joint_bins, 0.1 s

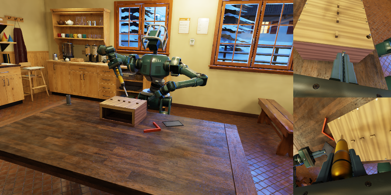R joints 122 47 -111 97 -53 70 55, 482 -150 1133, 8 44 -89, -19 -87 -45, 31. L joints 70 51 -81 97 -54 60 -70, 441 99 963, -15 -78 -60, -99 17 2, 2. Torso joints 415. Base. Camera 1799 502 1369, -92 -29 -27, -32 95 5

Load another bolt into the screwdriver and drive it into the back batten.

131 121 130 134 129 124 140 1 128 128 128 128 128 128 128 1 128 128 128 128
